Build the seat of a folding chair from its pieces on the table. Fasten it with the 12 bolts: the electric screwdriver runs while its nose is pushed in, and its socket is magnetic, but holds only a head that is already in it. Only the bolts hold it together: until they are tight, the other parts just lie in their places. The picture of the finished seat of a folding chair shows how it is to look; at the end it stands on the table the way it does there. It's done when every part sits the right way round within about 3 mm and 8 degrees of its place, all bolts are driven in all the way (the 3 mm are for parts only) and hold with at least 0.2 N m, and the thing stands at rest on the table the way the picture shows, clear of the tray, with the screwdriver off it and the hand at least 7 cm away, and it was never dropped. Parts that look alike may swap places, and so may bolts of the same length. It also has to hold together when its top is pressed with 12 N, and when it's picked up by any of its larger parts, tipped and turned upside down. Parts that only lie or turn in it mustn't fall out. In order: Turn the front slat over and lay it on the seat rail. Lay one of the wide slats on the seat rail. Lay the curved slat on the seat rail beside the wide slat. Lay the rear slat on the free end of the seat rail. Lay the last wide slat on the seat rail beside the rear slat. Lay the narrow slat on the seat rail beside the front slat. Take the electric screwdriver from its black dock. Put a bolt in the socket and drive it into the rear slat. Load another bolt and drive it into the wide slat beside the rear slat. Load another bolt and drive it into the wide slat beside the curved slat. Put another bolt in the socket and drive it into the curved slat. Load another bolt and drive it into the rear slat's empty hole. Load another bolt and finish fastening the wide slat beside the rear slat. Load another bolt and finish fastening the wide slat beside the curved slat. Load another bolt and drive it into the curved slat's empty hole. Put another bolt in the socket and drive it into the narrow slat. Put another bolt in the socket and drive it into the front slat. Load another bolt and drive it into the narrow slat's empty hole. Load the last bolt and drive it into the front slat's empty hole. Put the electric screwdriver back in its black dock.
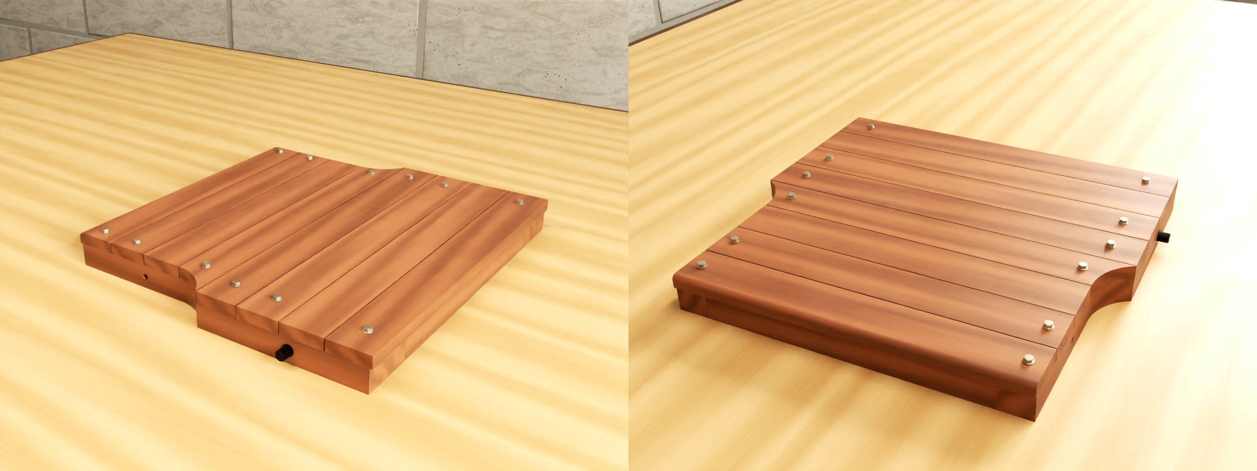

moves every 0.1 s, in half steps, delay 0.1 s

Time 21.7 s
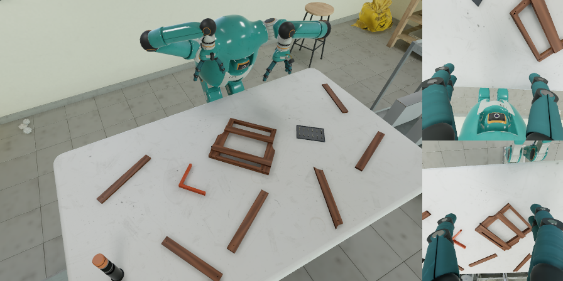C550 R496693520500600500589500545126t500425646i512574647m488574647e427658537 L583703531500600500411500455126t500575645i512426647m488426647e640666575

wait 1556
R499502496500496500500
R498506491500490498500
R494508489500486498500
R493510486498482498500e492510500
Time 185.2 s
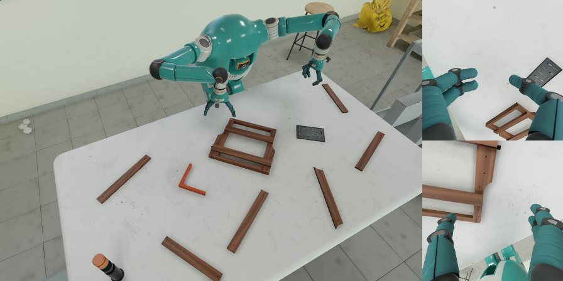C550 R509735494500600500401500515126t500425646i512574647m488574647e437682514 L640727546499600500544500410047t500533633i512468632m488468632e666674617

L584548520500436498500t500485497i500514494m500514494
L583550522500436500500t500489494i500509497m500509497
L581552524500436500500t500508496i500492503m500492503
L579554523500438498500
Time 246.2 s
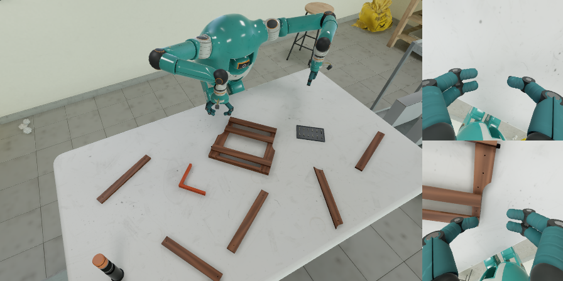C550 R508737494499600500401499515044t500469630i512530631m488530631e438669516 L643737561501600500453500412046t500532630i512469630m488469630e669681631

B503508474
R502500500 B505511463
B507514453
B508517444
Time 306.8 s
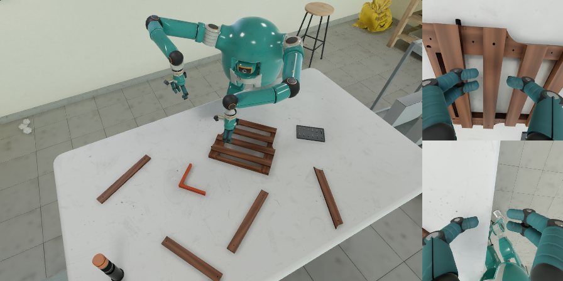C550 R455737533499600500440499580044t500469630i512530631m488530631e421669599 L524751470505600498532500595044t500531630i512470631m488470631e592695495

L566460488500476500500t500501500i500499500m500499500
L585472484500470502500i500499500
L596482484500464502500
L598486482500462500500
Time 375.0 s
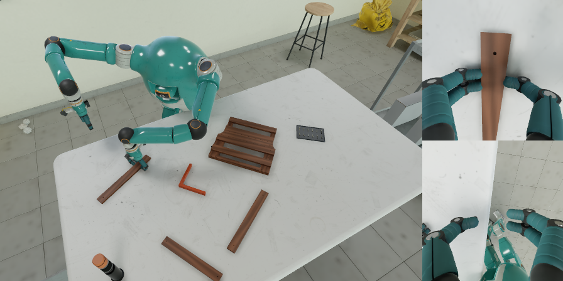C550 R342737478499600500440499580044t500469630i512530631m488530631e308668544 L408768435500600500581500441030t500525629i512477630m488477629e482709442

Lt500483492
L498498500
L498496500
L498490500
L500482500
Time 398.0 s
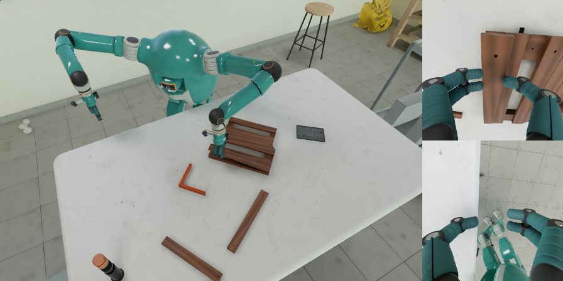C550 R348737494499600500440499580044t500469630i512530631m488530631e315667559 L511753445511599497534500594029t500524630i512478631m488478630e562667485

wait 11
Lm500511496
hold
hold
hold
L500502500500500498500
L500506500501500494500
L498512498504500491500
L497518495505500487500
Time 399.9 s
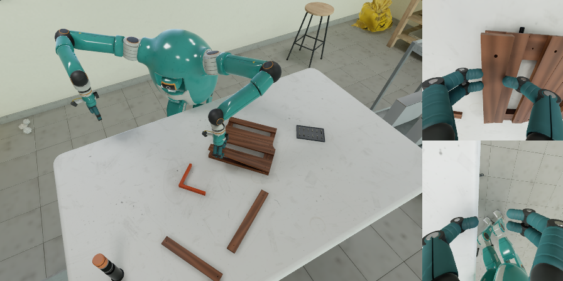C550 R348737494499600500440499580044t500469630i512530631m488530631e315667559 L511754445514599497534498594029t500524630i512478631m488478630e560667483

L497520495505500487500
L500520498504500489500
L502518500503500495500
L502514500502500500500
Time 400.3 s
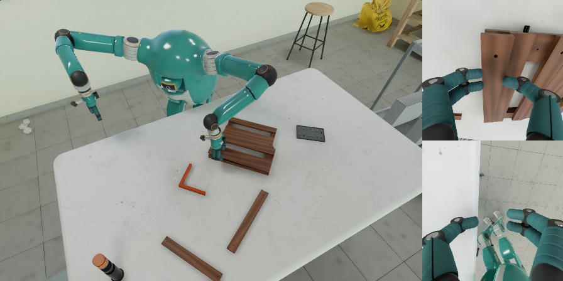C550 R348737494499600500440499580044t500469630i512530631m488530631e315667559 L511758444521598501534492594029t500524630i512478631m488478630e556667478

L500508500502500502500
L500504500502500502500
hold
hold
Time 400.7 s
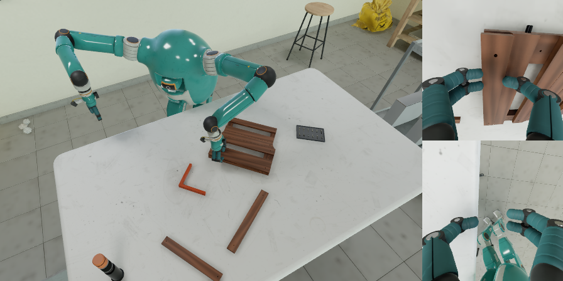C550 R348737494499600500440499580044t500469630i512530631m488530631e315667559 L511760444521598502534491594029t500524630i512478631m488478630e555668477

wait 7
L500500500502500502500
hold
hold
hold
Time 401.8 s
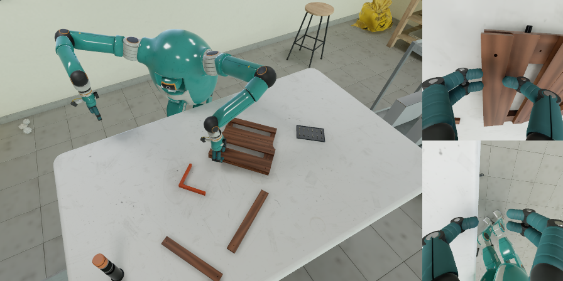C550 R348737494499600500440499580044t500469630i512530631m488530631e315667559 L511760444520598503534490594029t500524630i512478631m488478630e555668478

hold
Li500514493
hold
Lm500511497
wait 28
Lm500510497
Lt500483490i500513493
L500502502500500500500t500492495i500507497m500505499
Lt500501500i500500501m500501500
Lt500502500i500498500m500498500
Lt500503500i500497500m500496500
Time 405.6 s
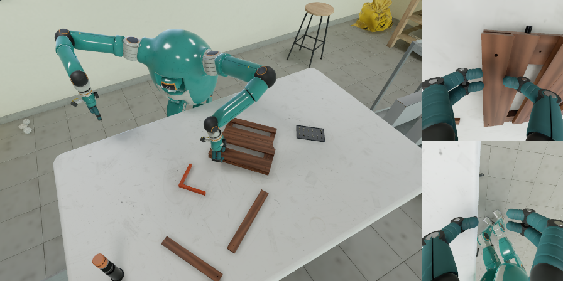C550 R348737494499600500440499580044t500469630i512530631m488530631e315667559 L511760444520598503534491594031t500525630i512477631m488478630e555668478

Lt500504500i500496499m500495500
Lt500506500i500494500m500494500
Lt500504500
Li500497500
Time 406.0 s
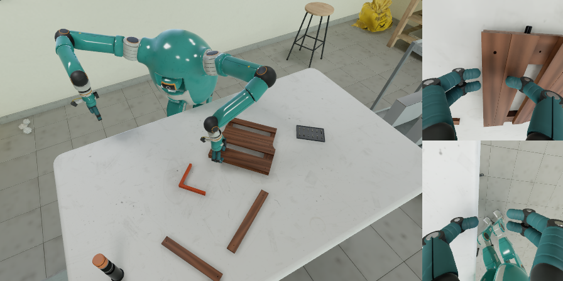C550 R348737494499600500440499580044t500469630i512530631m488530631e315667559 L511760444520598503534490594042t500531630i512472631m488472630e555668478

hold
Lt500499500
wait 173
L500496500
L502488500
L502476500
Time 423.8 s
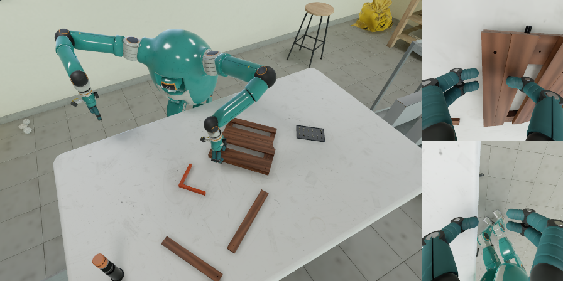C550 R348737494499600500440499580044t500469630i512530631m488530631e315667559 L511759444520598503534491594043t500530630i512470631m488471630e556668478

L502466500
L506456493498494500500
L514448485498488502500t500502500i500499500m500498500
L529452471495476503500
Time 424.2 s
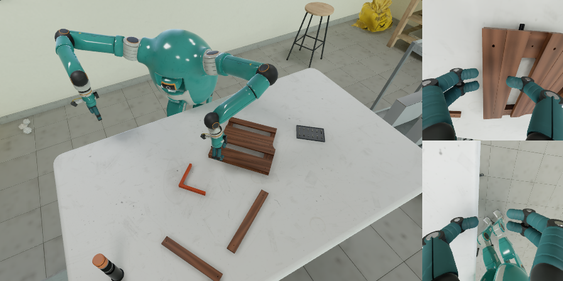C550 R348737494499600500440499580044t500469630i512530631m488530631e315667559 L512751443520598502531491595043t500530630i512470631m488471630e559666481

L542460458493466505500
L555472446492454507500
L565482436490446506500
L572490432490440506500e505498507
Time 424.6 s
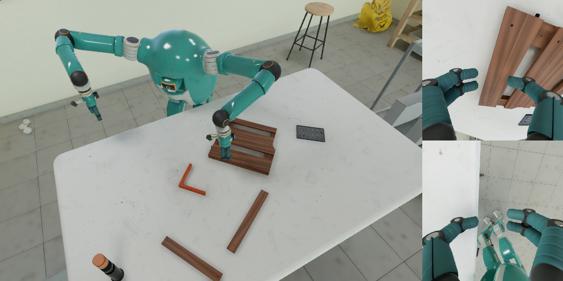C550 R348737494499600500440499580044t500469630i512530631m488530631e315667559 L522743434515599502503497600046t500532630i512470631m488469630e562666485

L571494429490440508500
L569496429490440508500
L568498431492440507500
L566502432494440507500
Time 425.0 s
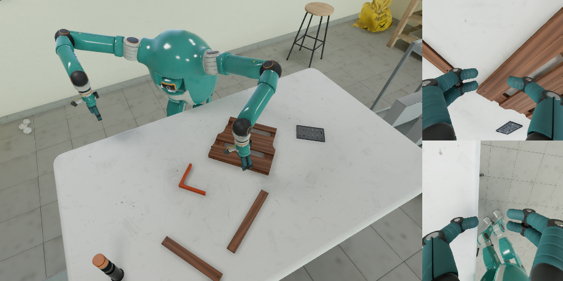C550 R348737494499600500440499580044t500469630i512530631m488530631e315667559 L537742418508600501459502591046t500532630i512470631m488469630e561667484

L566504432494440507500
L563504438494446507500
L554504448494454507500
L541504464497466503500
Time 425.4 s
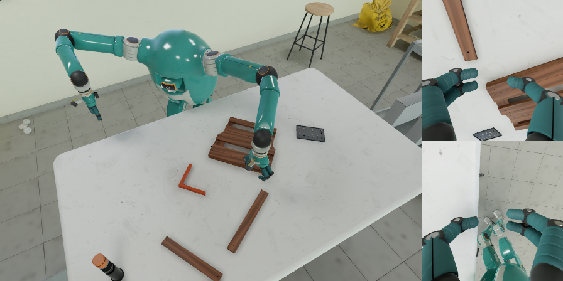C550 R348737494499600500440499580044t500469630i512530631m488530631e315667559 L550743405501600501425501566046t500532630i512470631m488469630e555670477

L526504475498478502500e480506481
L513502486498490502500
hold
hold
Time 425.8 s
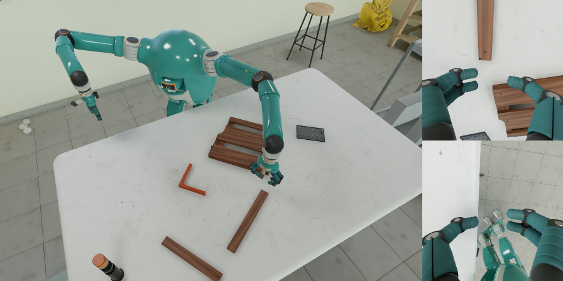C550 R348737494499600500440499580044t500469630i512530631m488530631e315667559 L555743400499600499416500555046t500532630i512470631m488469630e552671474

hold
hold
hold
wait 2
B507500500
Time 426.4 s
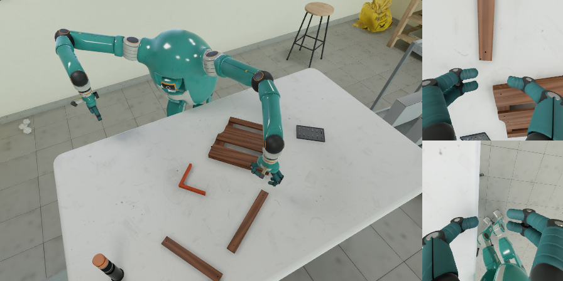C550 R348737494499600500440499580044t500469630i512530631m488530631e315667559 L555743400500600499416500555046t500532630i512470631m488469630e552671474

B520500500
B534500501
B541500501
B538500500
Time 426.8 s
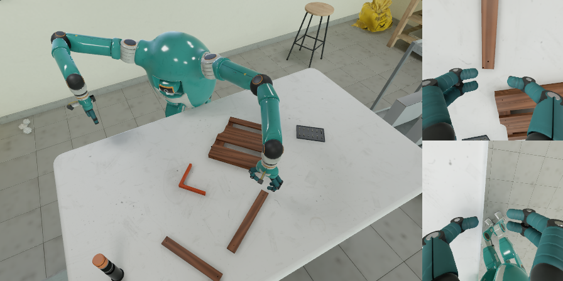C550 R345737485499600500440499580044t500469630i512530631m488530631e312666552 L553743391499600499416500555046t500532630i512470631m488469630e550671467

B524500500
hold
hold
hold
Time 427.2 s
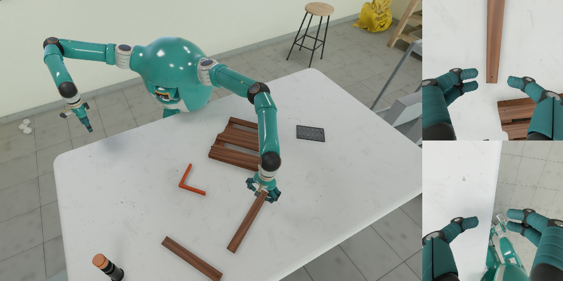C550 R342738476499600501440499580044t500469630i512530631m488530631e309667541 L550743382500600499416500555046t500532630i512470631m488469630e547671456

hold
hold
hold
hold
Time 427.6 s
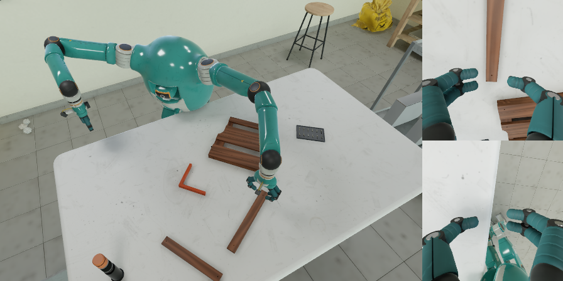C550 R343737477499600500440499580044t500469630i512530631m488530631e309667542 L550743383500600499416500555046t500532630i512470631m488469630e547671457

hold
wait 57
L500502500
L500510500
L502524500
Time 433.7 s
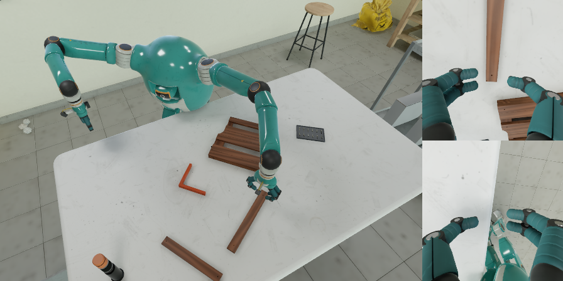C550 R343737477499600500440499580044t500469630i512530631m488530631e309667542 L550744383500600499416500555046t500532630i512470631m488469630e547671457

L502542500
L502558500
L500568500
L500570500
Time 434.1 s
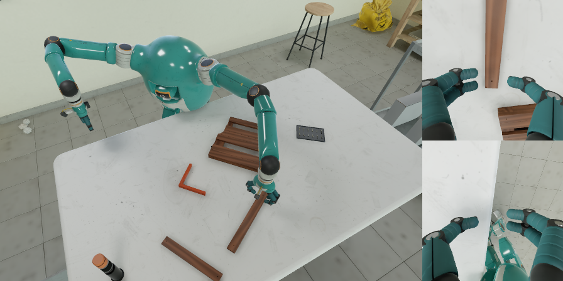C550 R343737477499600500440499580044t500469630i512530631m488530631e309667542 L550754383500600499416500555046t500532630i512470631m488469630e547675456

L500560500
L500546500
L498532500500500500500
L500522500
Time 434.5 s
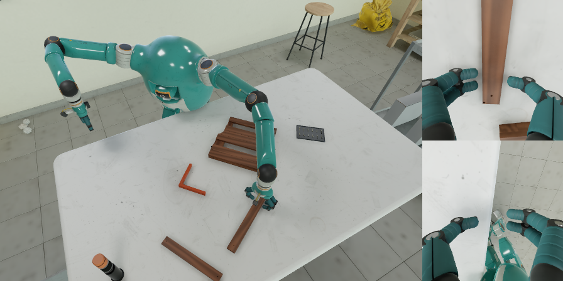C550 R343737477499600500440499580044t500469630i512530631m488530631e309667542 L550766383500600500416500555046t500532630i512470631m488469630e545681453

L500514500
L500508500
hold
Li500499500
hold
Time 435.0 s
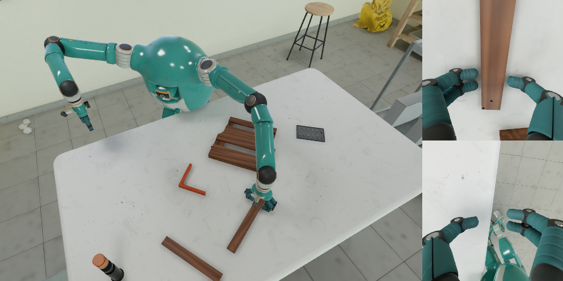C550 R343737477499600500440499580044t500469630i512530631m488530631e309667542 L550768383500600499416500555046t500532630i512469630m488469631e544682453

hold
hold
Lm500500501
hold
hold
hold
hold
hold
hold
hold
hold
hold
hold
Lm500499501
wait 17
Lm500499502
hold
hold
hold
hold
hold
Lm500498501
hold
hold
hold
hold
hold
hold
hold
hold
hold
Lm500498500
hold
hold
hold
Lm500499500
Lt500499500i500502500m500502500
Lt500496499i500504499m500504499
hold
Lt500496499
Lt500499499i500500501m500501500
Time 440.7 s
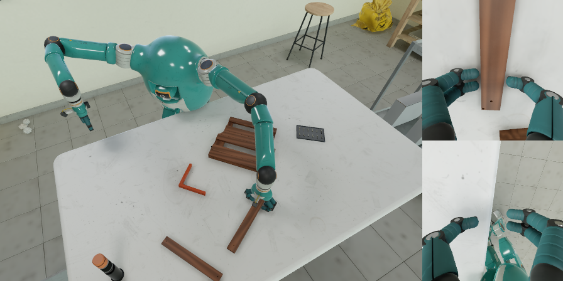C550 R343737477499600500440499580044t500469630i512530631m488530631e309667542 L550768383500600499416500555039t500529629i512472630m488472629e544682453

Lt500501500m500499501
Lt500504501i500496501m500497501
hold
Li500495501
Lm500498501
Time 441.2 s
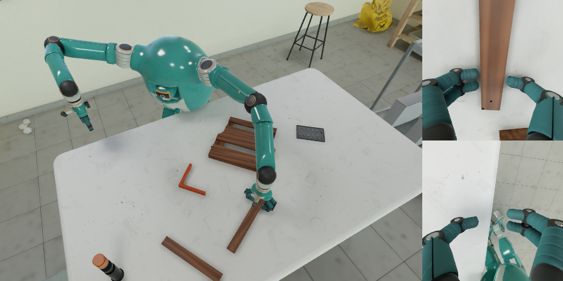C550 R343737477499600500440499580044t500469630i512530631m488530631e309667542 L550768383500600499416500555045t500532629i512469630m488470630e544682453

Lm500498501
hold
Lm500498501
Lt500493500i500504500m500504500
Li500505500m500505500
hold
Lt500497500i500505500m500505500
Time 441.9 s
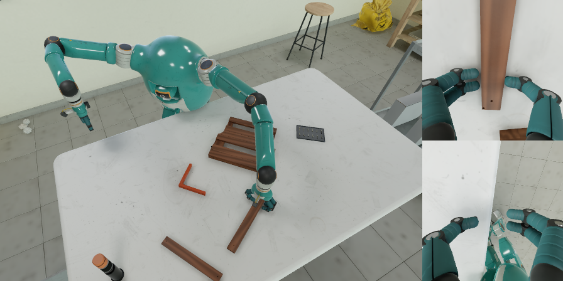C550 R343737477499600500440499580044t500469630i512530631m488530631e309667542 L550768383500600499416500555036t500526630i512472630m488473630e544682453

Lt500503500i500505500m500505500
Li500505500m500500501
Lt500500499i500501500m500501500
Lt500492497i500505498m500506498
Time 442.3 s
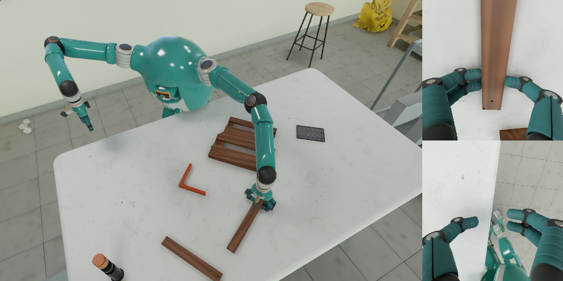C550 R343737477499600500440499580044t500469630i512530631m488530631e309667542 L550768383500600499416500555035t500528629i512476631m488476630e544682453

Lt500485493i500510495m500511495
Lt500484492i500513494m500513494
Lt500486493
Lt500484493i500514495m500514495
